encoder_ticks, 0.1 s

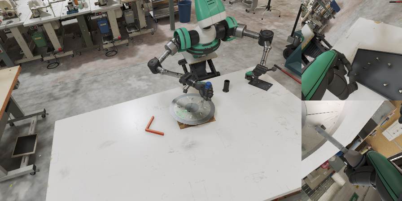R joints 54 63 -38 104 72 -23 -103, 689 -261 177, 99 -10 -7, 8 95 -31, 0, tips 35 64 103, 20 37 69, 5 35 69, -9 31 65, -21 30 63. L joints 102 37 -100 81 108 -110 -148, 483 210 13, 0 0 -100, 97 -25 0, 2, tips 17 -34 106, 18 -60 108, 7 -44 74, -10 -40 66, -21 -39 60. Torso joints 150. Base. Camera 1561 -770 1064, -75 12 -66, 26 96 -13
2659,2767,1614,3235,2869,1788,874,0,35,64,103,20,37,69,5,35,69,-9,31,65,-21,30,63,3204,2467,906,2973,3281,798,361,2,17,-34,106,18,-60,108,7,-44,74,-10,-40,66,-21,-39,60,150,0,0,2048

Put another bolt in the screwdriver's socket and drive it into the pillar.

2682,2746,1602,3247,2779,1730,914,0,34,66,102,21,44,58,5,43,58,-11,40,53,-21,39,47,3204,2467,906,2974,3281,798,361,2,17,-34,106,18,-60,107,6,-44,74,-10,-40,66,-21,-39,60,150,0,0,2048
